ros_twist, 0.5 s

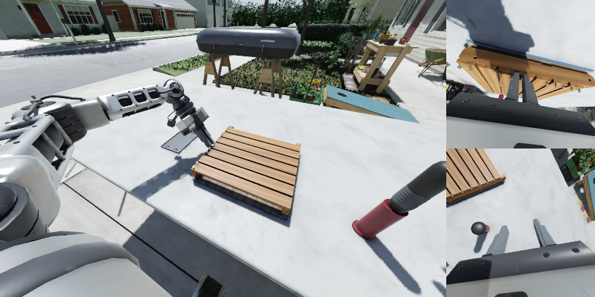R 490 -245 301, 56 26 -79, 82 -31 48, 52. L 478 289 69, 2 -62 -79, 100 3 0, 8. Base. Head 28 40. Camera 115 40 409, 68 36 -64, 47 -88 0

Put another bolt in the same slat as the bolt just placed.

right_twist: {linear: {x: 0.000, y: 0.000, z: 0.000}, angular: {x: 0.00, y: 0.00, z: 0.00}}
right_gripper: {position: 0.052}
left_twist: {linear: {x: -0.008, y: 0.029, z: 0.040}, angular: {x: 0.30, y: 0.01, z: 0.00}}
left_gripper: {position: 0.012}
cmd_vel: {linear: {x: 0.000, y: 0.000}, angular: {z: 0.000}}
head: {pan: 0.00, tilt: 0.00}
